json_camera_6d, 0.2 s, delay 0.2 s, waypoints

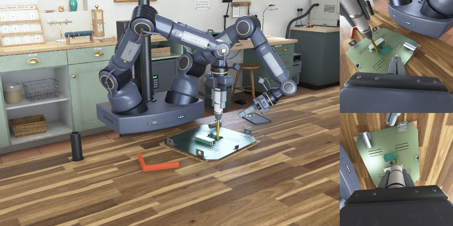R 197 -36 1522, 2 95 31, 60 24 -76, 35. L 308 6 1627, -84 50 20, 14 -14 98, 2. Base. Camera 614, -2 -95 -31
{"right": {"position": [0.197, -0.036, 1.522], "rotation": [0.799, -0.198, 0.568, 0.602, 0.237, -0.763], "gripper": 0.035}, "left": {"position": [0.308, 0.006, 1.627], "rotation": [-0.521, -0.853, -0.046, 0.144, -0.141, 0.979], "gripper": 0.002}, "base": [0.000, 0.000, 0.000]}

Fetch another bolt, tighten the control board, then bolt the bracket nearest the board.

{"right": {"position": [0.197, -0.033, 1.523], "rotation": [0.794, -0.201, 0.573, 0.608, 0.236, -0.759], "gripper": 0.000}, "left": {"position": [0.298, 0.008, 1.601], "rotation": [-0.439, -0.886, -0.147, 0.038, -0.182, 0.983], "gripper": 0.000}, "base": [0.000, 0.000, 0.000]}
